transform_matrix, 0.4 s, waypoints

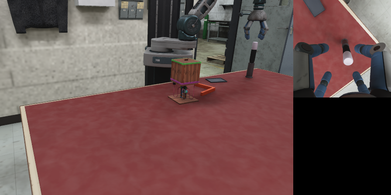R -38 589 1037, -1 3 -100, -56 83 3, 91, tips 0 -56 158, 54 0 158, 0 54 158, -54 0 158. Base. Camera 1516 47 1169, -93 -9 -36, -10 99 2
matrix: -0.828 -0.561 -0.011 -0.038 -0.561 0.827 0.030 0.589 -0.008 0.031 -0.999 1.037; gripper: 0.091; thumb: 0.000 -0.056 0.158; index: 0.054 0.000 0.158; middle: 0.000 0.054 0.158; ring: -0.054 0.000 0.158
base: 0.000 0.000 0.000

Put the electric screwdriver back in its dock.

matrix: -0.788 -0.615 -0.040 0.025 -0.615 0.781 0.112 0.522 -0.038 0.113 -0.993 1.040; gripper: 0.129; thumb: 0.000 -0.074 0.158; index: 0.074 0.000 0.158; middle: 0.000 0.074 0.158; ring: -0.074 0.000 0.158
